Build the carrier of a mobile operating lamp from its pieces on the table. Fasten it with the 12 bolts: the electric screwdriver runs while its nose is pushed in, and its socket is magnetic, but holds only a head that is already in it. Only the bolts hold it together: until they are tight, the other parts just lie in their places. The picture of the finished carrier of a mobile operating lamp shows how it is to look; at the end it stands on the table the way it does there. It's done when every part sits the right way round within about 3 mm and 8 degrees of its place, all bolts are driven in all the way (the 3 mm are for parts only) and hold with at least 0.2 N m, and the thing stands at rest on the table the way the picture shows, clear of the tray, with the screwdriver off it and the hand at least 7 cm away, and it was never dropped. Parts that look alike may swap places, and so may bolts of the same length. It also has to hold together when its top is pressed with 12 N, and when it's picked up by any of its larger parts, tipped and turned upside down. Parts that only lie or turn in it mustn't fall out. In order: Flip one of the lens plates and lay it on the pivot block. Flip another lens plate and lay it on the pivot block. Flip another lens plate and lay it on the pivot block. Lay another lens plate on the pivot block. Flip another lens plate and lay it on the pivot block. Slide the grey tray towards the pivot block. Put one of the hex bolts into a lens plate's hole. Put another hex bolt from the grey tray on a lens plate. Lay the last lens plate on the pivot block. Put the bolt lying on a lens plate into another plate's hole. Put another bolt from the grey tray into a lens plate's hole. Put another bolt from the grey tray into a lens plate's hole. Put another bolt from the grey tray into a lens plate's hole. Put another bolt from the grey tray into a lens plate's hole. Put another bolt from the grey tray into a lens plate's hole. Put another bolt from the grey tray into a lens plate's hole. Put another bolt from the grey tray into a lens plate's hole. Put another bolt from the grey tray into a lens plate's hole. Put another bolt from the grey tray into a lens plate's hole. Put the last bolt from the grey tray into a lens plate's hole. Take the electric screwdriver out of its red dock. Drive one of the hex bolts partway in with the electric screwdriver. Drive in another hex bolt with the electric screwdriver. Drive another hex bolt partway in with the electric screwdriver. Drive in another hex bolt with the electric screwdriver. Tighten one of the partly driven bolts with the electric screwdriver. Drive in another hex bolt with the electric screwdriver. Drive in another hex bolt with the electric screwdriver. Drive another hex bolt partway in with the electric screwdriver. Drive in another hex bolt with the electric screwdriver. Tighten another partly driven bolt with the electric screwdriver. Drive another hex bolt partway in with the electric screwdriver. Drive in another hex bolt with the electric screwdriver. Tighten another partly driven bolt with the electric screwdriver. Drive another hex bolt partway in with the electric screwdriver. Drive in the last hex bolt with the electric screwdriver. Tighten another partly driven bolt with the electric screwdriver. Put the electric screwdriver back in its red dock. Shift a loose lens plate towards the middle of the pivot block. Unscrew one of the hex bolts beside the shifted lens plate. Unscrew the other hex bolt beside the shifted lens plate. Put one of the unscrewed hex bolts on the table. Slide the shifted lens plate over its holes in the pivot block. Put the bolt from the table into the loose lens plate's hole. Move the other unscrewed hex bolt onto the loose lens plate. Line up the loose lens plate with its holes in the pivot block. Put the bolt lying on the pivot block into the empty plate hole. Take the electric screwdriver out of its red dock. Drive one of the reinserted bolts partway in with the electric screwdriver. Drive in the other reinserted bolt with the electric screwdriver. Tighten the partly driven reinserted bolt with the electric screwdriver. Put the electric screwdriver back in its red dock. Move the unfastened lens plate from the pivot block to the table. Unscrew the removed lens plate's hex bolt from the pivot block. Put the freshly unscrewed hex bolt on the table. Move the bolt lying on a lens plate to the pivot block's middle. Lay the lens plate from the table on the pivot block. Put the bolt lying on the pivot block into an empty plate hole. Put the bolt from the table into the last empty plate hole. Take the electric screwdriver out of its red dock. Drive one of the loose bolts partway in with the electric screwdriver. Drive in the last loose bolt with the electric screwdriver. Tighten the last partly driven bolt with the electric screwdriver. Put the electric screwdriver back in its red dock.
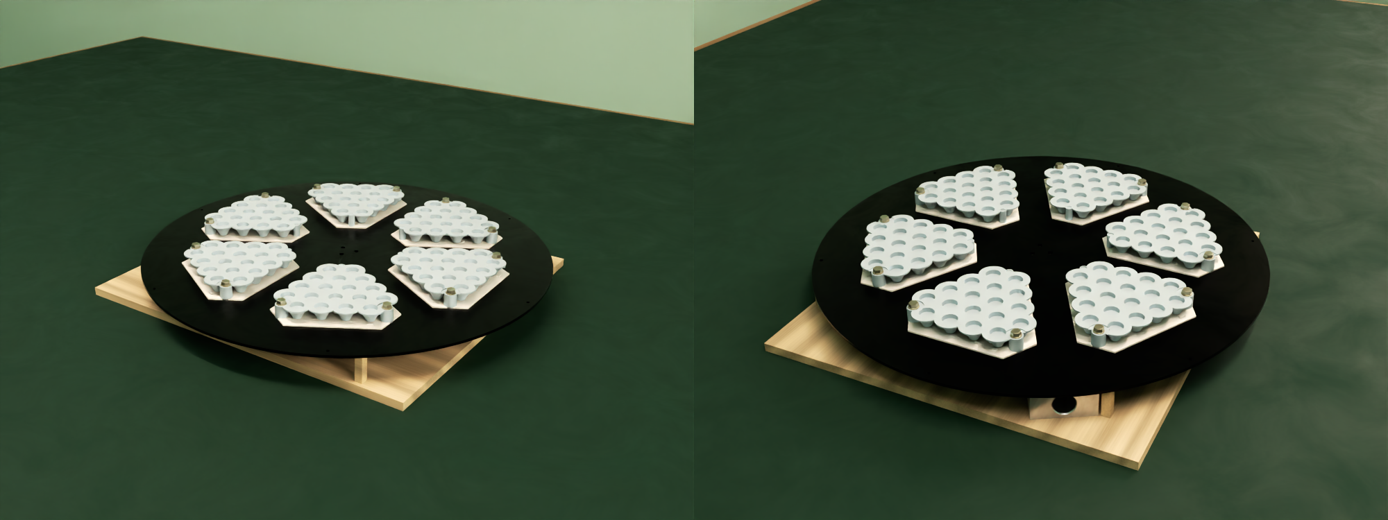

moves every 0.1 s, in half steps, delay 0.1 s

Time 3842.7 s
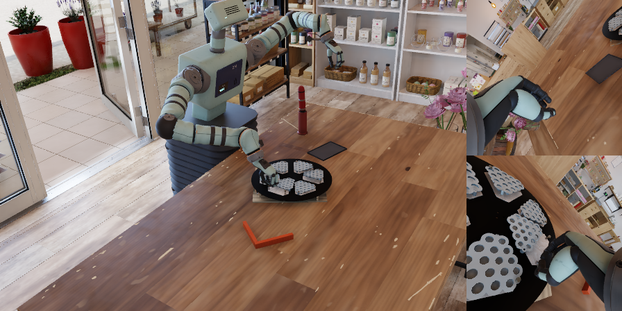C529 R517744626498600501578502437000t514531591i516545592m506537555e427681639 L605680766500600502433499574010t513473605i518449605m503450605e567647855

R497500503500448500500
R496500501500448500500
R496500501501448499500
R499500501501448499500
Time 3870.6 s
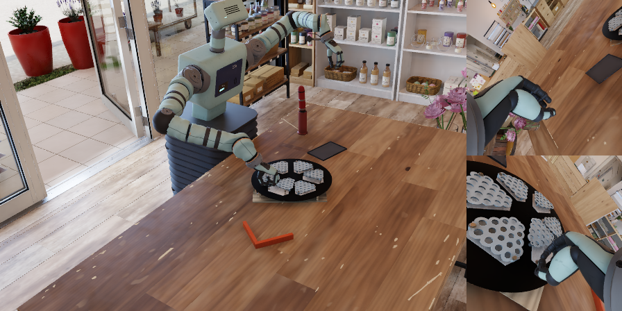C529 R516744626498600500600502493000t515532590i516545592m505537555e427678639 L605680766500600502433499574010t513473605i518449605m503450605e567647855

R499498501500448500500
R499498501501446499500
R499496501501446499500
R499496501499448499500
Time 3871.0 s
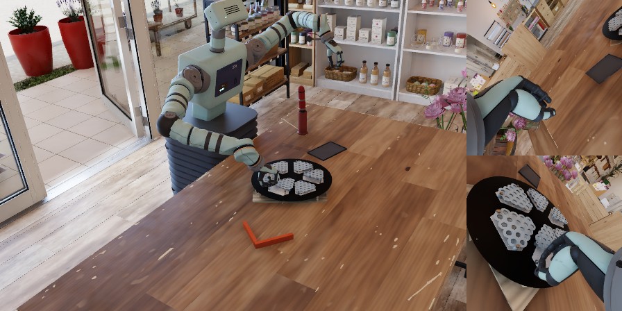C529 R516744625498600500594502533000t515532590i516545592m505537555e432683639 L605680766500600502433499574010t513473605i518449605m503450605e567647855

R499498501499456499500
R497498500500466500500
R497498500500480500500
Ri501494497
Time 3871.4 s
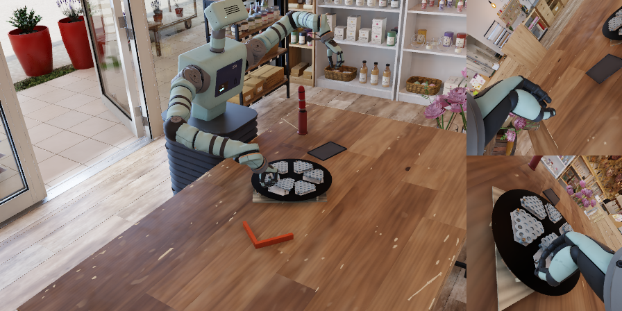C529 R516744625499600499580501560000t515532590i516545592m505537555e437686639 L606680766500600502433499574010t513473605i518449605m503450605e567647855

hold
hold
hold
hold
hold
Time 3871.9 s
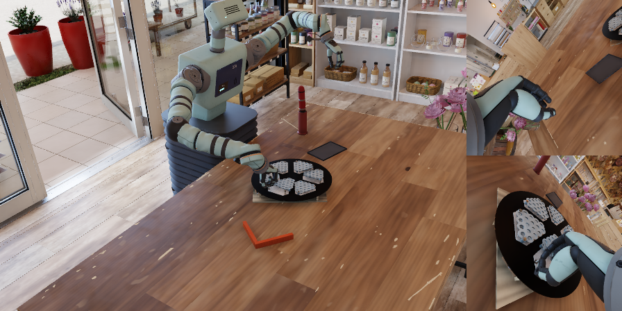C529 R516744625499600499579501561000t515532590i516545593m505537555e437686639 L606680766500600502433499574010t513473605i518449605m503450605e567647855

hold
R497498503e504494499
Ri501494496
hold
hold
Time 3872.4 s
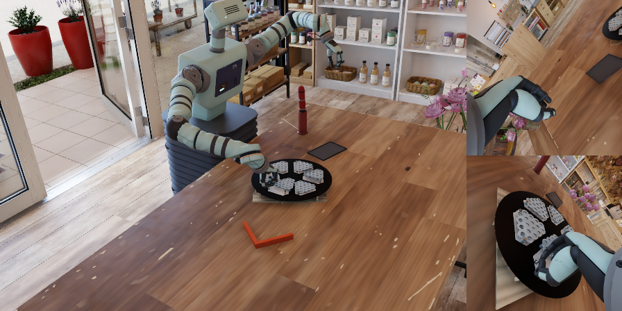C529 R516744625499600499579501561000t515531590i516545592m505537555e437685639 L605680766500600502433499574010t513473605i518449605m503450605e567647855

hold
hold
hold
hold
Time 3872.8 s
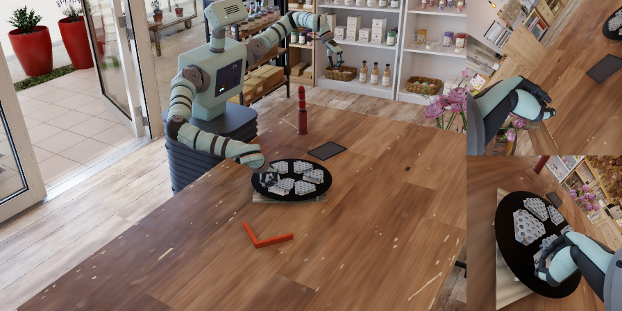C529 R516744625499600499579501561000t515531590i516545592m505537555e437685639 L605680766500600502433499574010t513473605i518449605m503450605e567647855

hold
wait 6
Rt500501500i500497498
R494498500t500499500i500499500
Ri500501500
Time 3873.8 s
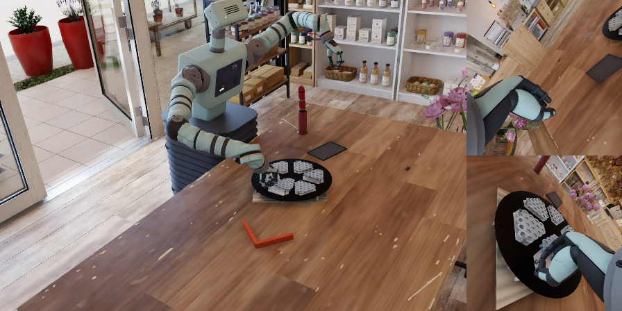C529 R516744625499600499579501561000t515531590i516545592m505537555e437685639 L605680766500600502433499574010t513473605i518449605m503450605e567647855

Rt500498500i500502500
Rt500497500i500502499
R497498500t500496500i500503500
Rt500494500i499508499m500500503
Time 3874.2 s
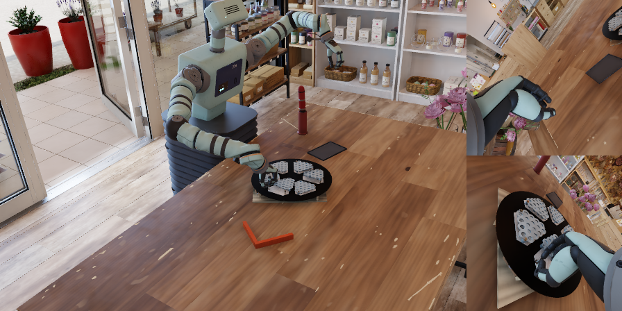C529 R515744625499600499579501561001t515529590i515548592m505537555e436685639 L605680766500600502433499574010t513473605i518449605m503450605e567647855

Rt500497500i499508499m500500505
Ri499505499
Ri500501500m500500504
Ri500499500
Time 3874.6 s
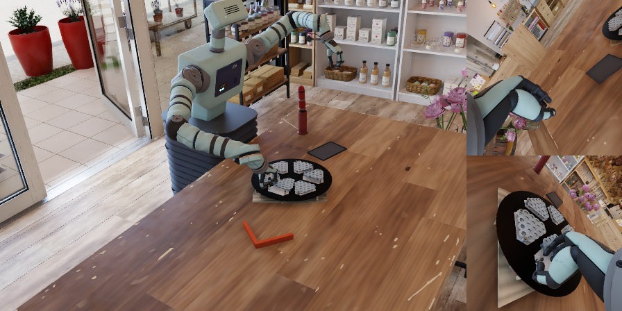C529 R515744625499600499579501561008t515525590i514555591m505537560e436685639 L605680766500600502433499574010t513473605i518449605m503450605e567647855

R499496501
Rm500500501
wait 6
R499496501500512500500
R499496501500528500500
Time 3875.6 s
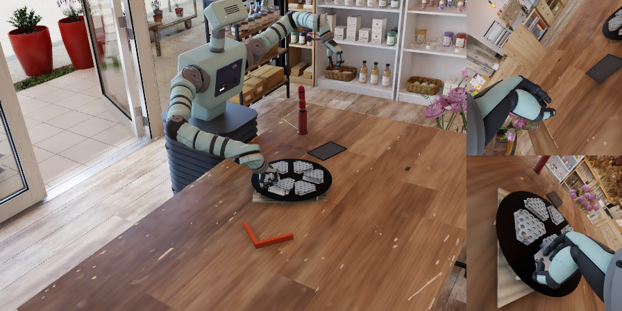C529 R515744625499600499580501560008t514525590i515554591m505537562e436684639 L605680766500600502433499574010t513473605i518449605m503450605e567647855

R497496500500548500500
R496496499500566500500
R496498501500572500500
R496498501500572500500
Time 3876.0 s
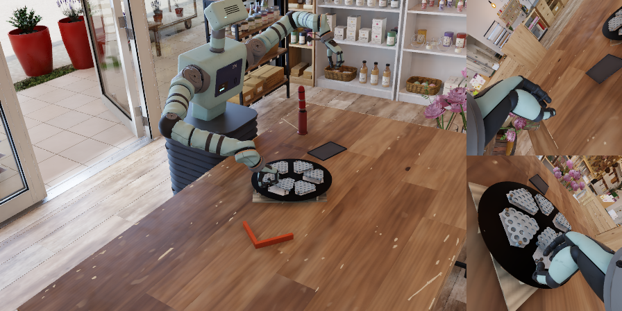C529 R515744625498600500597502523008t514525590i515554591m505537562e428679639 L605680766500600502433499574010t513473605i518449605m503450605e567647855

R499496501500574500500
R500496503499574499500
R499496501499574499500
R497496500500574500500
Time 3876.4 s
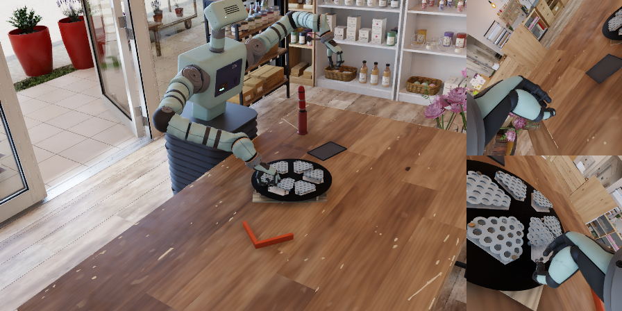C529 R516744626498600501595502467008t514525590i515554591m505537562e426675639 L605680766500600502433499574010t513473605i518449605m503450605e567647855

R497498500500574500500
R497498500499574499500
R497498500497574500500
R499496501499574501500
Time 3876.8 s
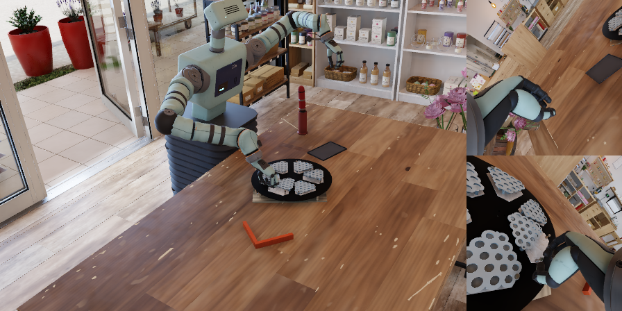C529 R516744626500600502562502422008t514525590i515554591m505537562e431680638 L605680766500600502433499574010t513473605i518449605m503450605e567647855

R499496501499576501500
R499496501499574501500e557516498
R499498501500560503500
R499498501500546503500
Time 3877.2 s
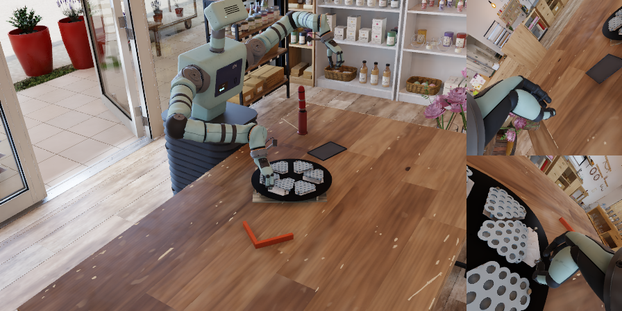C529 R517744626501600502512502401008t515525590i515554591m505537562e441683638 L605680766500600502433499574010t513473605i518449605m503450605e567647855

R499498501500528503500
hold
hold
hold
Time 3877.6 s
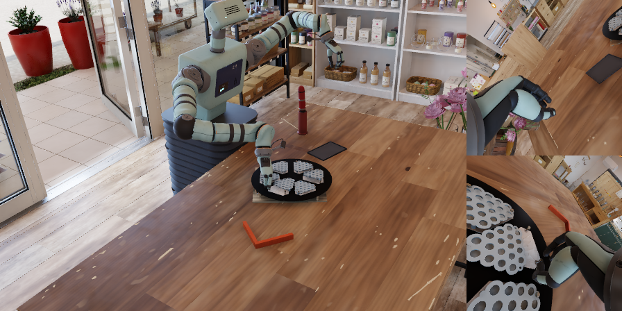C529 R518744625500600502495502400008t514525590i515554591m505537562e444684638 L605680766500600502433499574010t513473605i518449605m503450605e567647855

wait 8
Ri500499500
Rt500504500i500495500
R499496501
Ri501495500
Ri501495500
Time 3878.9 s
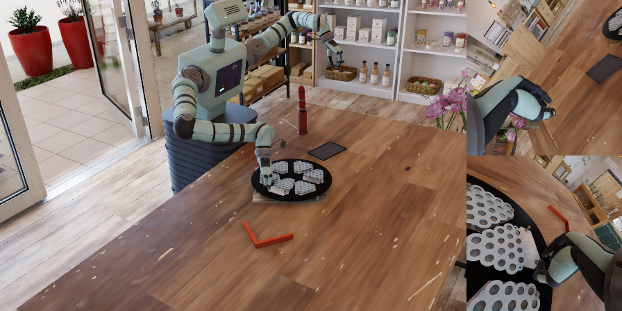C529 R518744625500600502495502400003t515528590i515550592m505537562e444684638 L605680766500600502433499574010t513473605i518449605m503450605e567647855

Ri501495500
Rt500502500i500495500
Rt500503501i500495500
Rt500504501i500501500
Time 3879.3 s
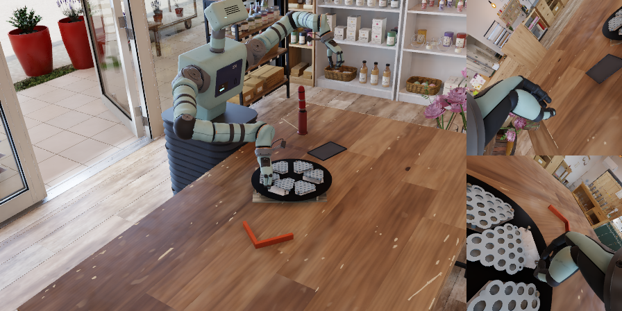C529 R518744625500600502495502400000t515530590i516545592m505537562e444684638 L605680766500600502433499574010t513473605i518449605m503450605e567647855

R499498501t500504500i500501500
Rt500501499i500497499
Rt501501498i501494498m500500498
Rm500500497
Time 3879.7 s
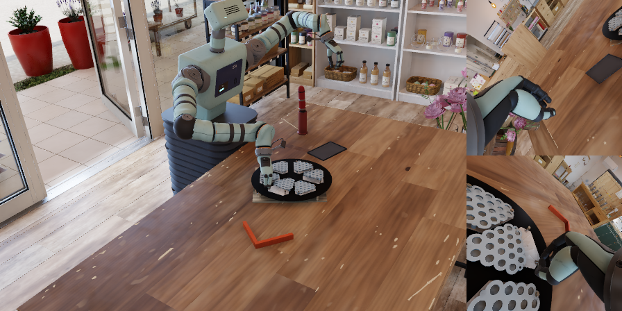C529 R518744625500600502495502400000t514532591i516545592m506537562e444684638 L605680766500600502433499574010t513473605i518449605m503450605e567647855

Rt501503498
Rm500500497
hold
Rm500500497
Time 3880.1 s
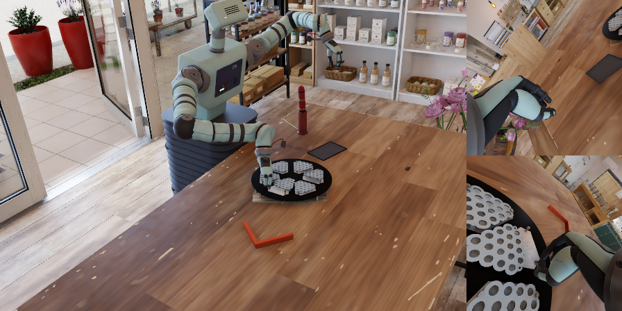C529 R518744625500600502495502400000t515531591i516544592m506537558e444684638 L605680766500600502433499574010t513473605i518449605m503450605e567647855

hold
Rm500500498
hold
R500500503m500500499
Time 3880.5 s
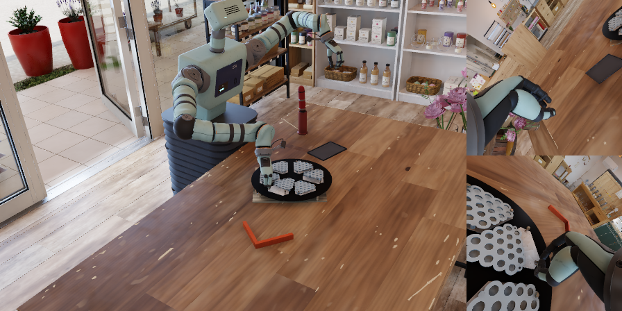C529 R518744625500600502495502400000t515531591i516544592m506537556e444684638 L605680766500600502433499574010t513473605i518449605m503450605e567647855

hold
hold
R499500501500492500500
R499500501500480500500
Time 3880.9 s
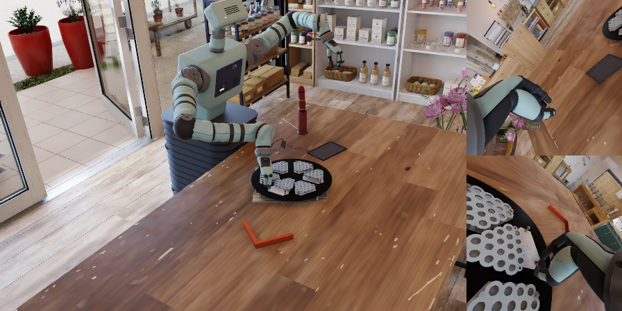C529 R518744625500600502498502400000t515531591i516544592m506537555e444684638 L605680766500600502433499574010t513473605i518449605m503450605e567647855

R499500501499466499500
R499500501500454500500
R499500501500448500500
R499500501501446499500
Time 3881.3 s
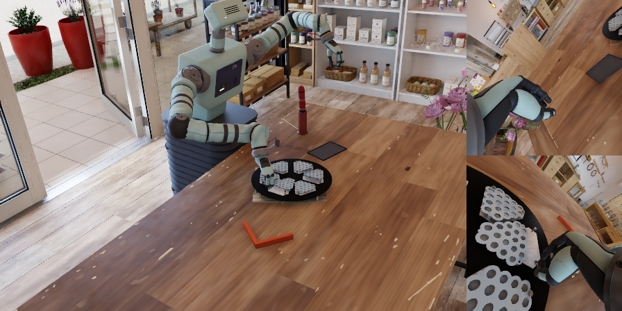C529 R518744625500600501529501404000t515531591i516544592m506537555e437682638 L605680766500600502433499574010t513473605i518449605m503450605e567647855

R499500501501444499500
R499500501500444500500
R497500503500446500500
R499500504499446499500
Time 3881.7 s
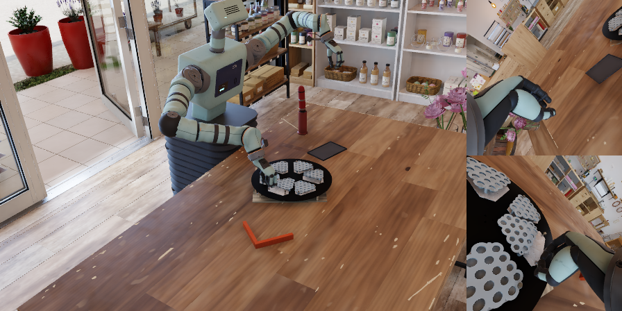C529 R517744626499600501565502424000t515531591i516544592m506537555e430679638 L605680766500600502433499574010t513473605i518449605m503450605e567647855

R499500504501446499500
R499500504501446499500
R499500501500446500500
R497498500500446500500
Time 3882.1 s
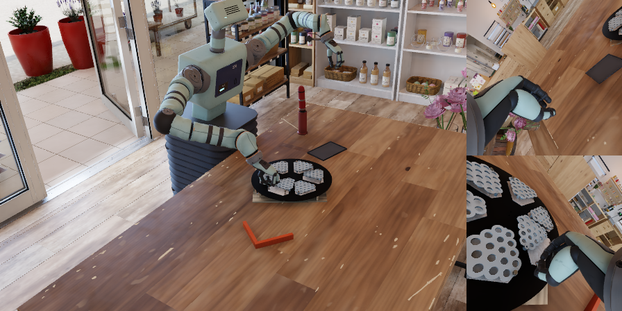C529 R517744626498600501590502457000t515531591i516544592m506537555e427677638 L605680766500600502433499574010t513473605i518449605m503450605e567647855

R497498500500446500500
R497500500500446500500
R499500499500446500500
R500500500500446500500
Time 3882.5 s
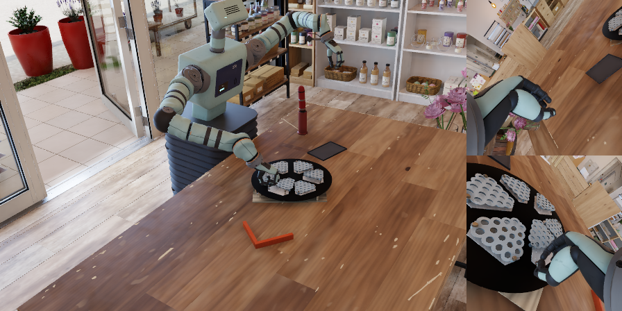C529 R517744626498600500600502497000t515530591i516544592m506537555e428676638 L605680767500600502433499574010t513473605i518449605m503450605e567647855

R497500500501446499500
R497498500501446499500
R497498500500444500500
R500500500500446500500
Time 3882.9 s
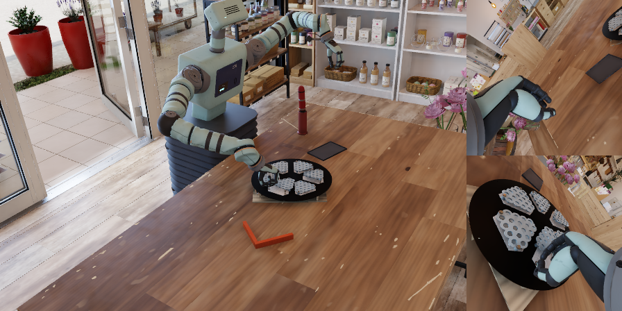C529 R516744626498600500593502537000t515530591i516544592m506537555e432681638 L605680766500600502433499574010t513473605i518449605m503450605e567647855

R500500500500454500500
R497498500500466500500e527508499
R497498500500480500500
Ri500497498
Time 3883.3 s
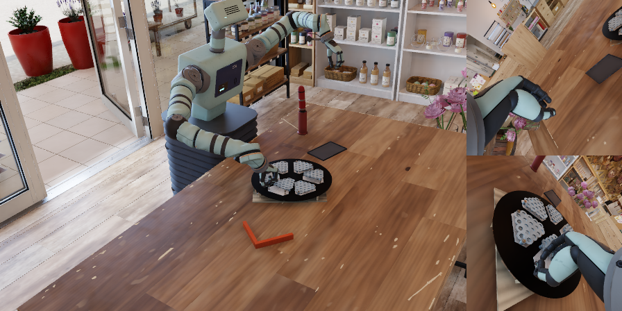C529 R516744625498600499580502560000t515530591i516544592m506537555e437683638 L605680766500600502433499574010t513473605i518449605m503450605e567647855

R499498499500498500500
hold
R497500500
hold
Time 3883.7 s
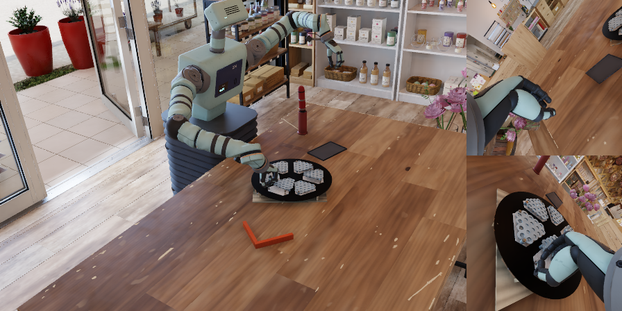C529 R516744625498600499579502561000t515530591i516544591m506537555e437684638 L605680766500600502433499574010t513473605i518449605m503450605e567647855

hold
hold
R499498501
R499498504
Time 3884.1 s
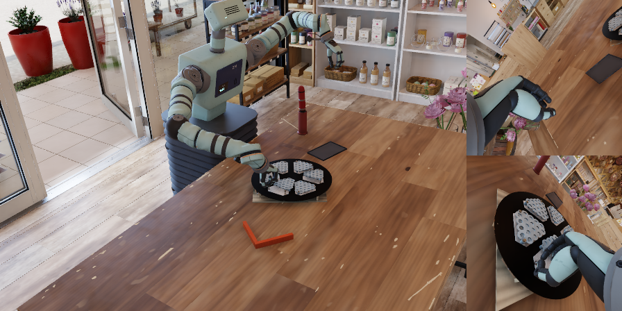C529 R516744625498600499579502561000t515530591i516544591m506537555e437683638 L605680766500600502433499574010t513473605i518449605m503450605e567647855

hold
hold
hold
hold
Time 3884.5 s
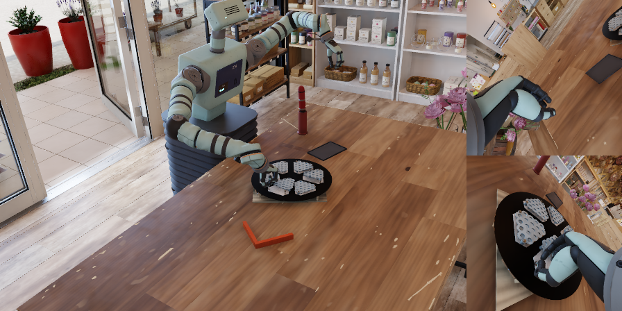C529 R516744626498600499579502561000t515530591i516544591m506537555e437683638 L605680766500600502433499574010t513473605i518449605m503450605e567647855

Rt500505497
Ri500497499
hold
hold
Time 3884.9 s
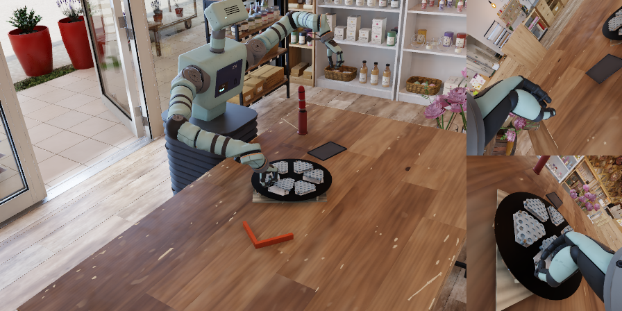C529 R516744626498600499579502561000t514530590i516544592m506537555e437683638 L605680766500600502433499574010t513473605i518449605m503450605e567647855

hold
hold
hold
hold
Rt501505498
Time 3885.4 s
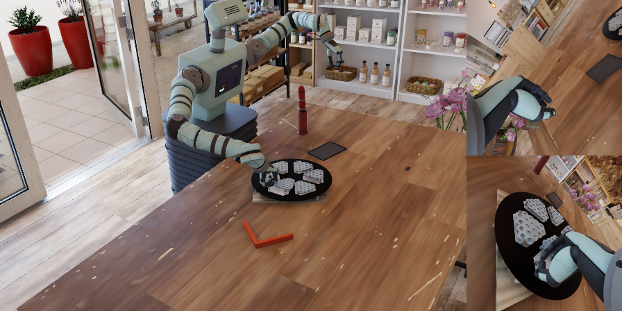C529 R516744626498600499579502561000t514530590i516544592m506537555e437683638 L605680766500600502433499574010t513473605i518449605m503450605e567647855

Rt500503499i500498500
R499500499t500501500i500499500
Rt500499500i500501500
Rt500498500i500502500
Rt500497500i499503500
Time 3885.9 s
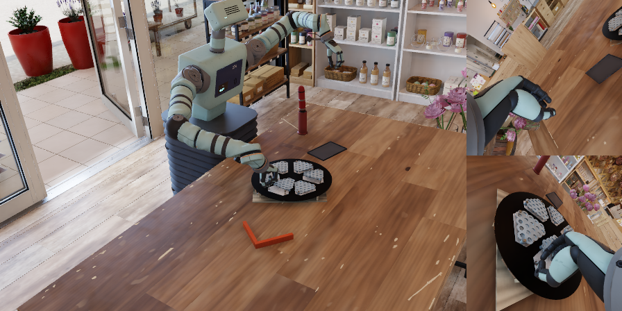C529 R516744625498600499579502561000t514530590i516544592m506537555e437684638 L605680766500600502433499574010t513473605i518449605m503450605e567647855

Rt500496500i499504500
Rt500495500i499508500m500500502
Rt500497500m500498503
Rt501499500m500500505
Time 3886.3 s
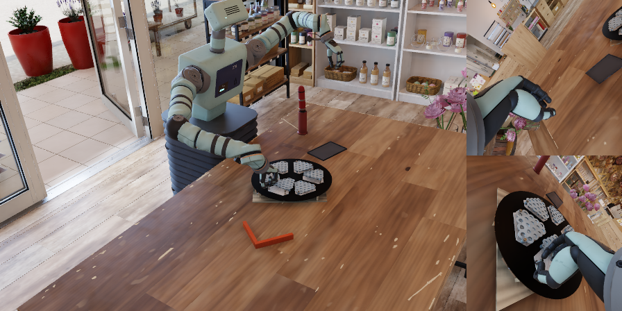C529 R516744625498600499579502561006t514525590i515550592m506537556e437684638 L605680766500600502433499574010t513473605i518449605m503450605e567647855

Rm500500505
hold
hold
Rm500500501
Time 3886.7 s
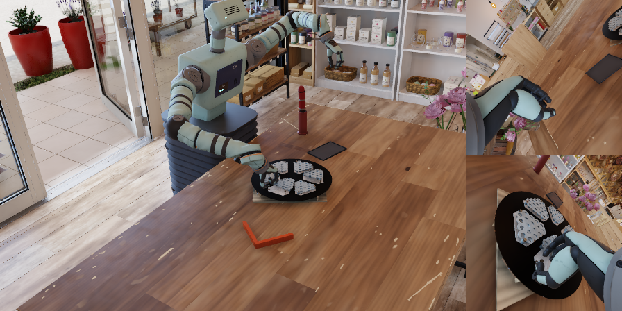C529 R516744625498600499579502561007t515525590i515554592m506536561e437684638 L605680766500600502433499574010t513473605i518449605m503450605e567647855

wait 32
R499496501499502499500
R499496501499516499500
R497496500500534500500
R497496500500554500500
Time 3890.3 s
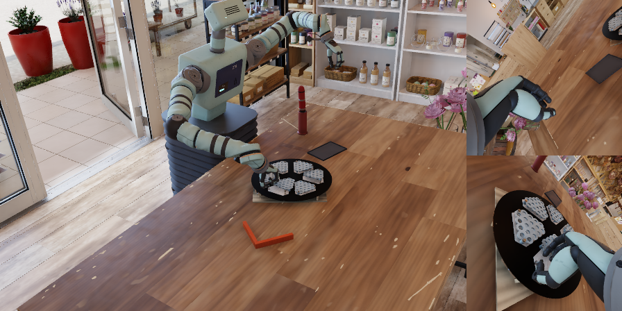C529 R516744625499600499585502553007t515525590i515554592m506536562e434682638 L605680766500600502433499574010t513473605i518449605m503450605e567647855

R496498499500570500500
R497498500500576500500
R499496501499576499500
R499496501500576500500
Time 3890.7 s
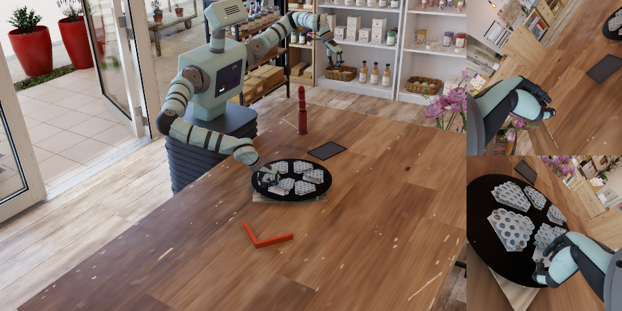C529 R516744626498600500600502503007t515525590i515554592m506536562e428675638 L605680766500600502433499574010t513473605i518449605m503450605e567647855

R496496501500578500500
R497496500499578499500
R499496499499578499500
R499496499499578499500
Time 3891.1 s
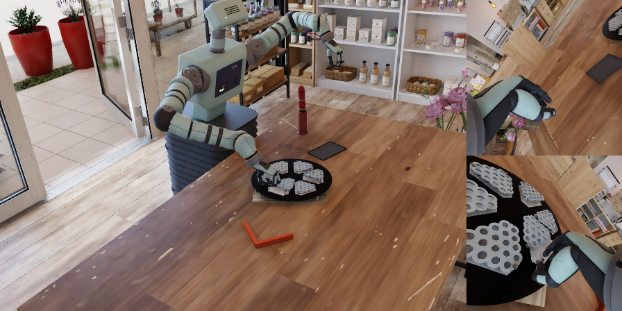C529 R517744626498600502585502447007t515525590i515554592m506536562e428676638 L605680766500600502433499574010t513473605i518449605m503450605e567647855

R497496500499578499500
R499498501499578501500e545520498
R499498501499576501500
R497496500499562501500
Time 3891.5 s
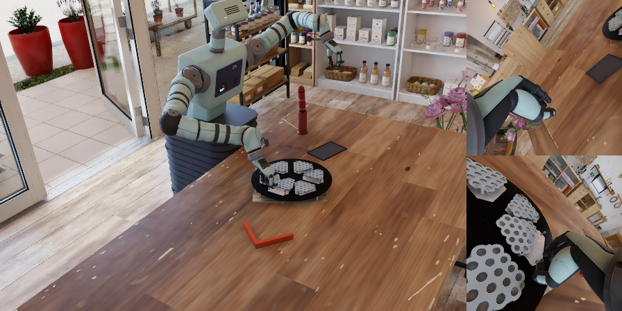C529 R518744626500600502541502409007t515525590i515554592m506536562e436680638 L605680766500600502433499574010t513473605i518449605m503450605e567647855

R497498500500544503500
R497498500500524503500
hold
hold
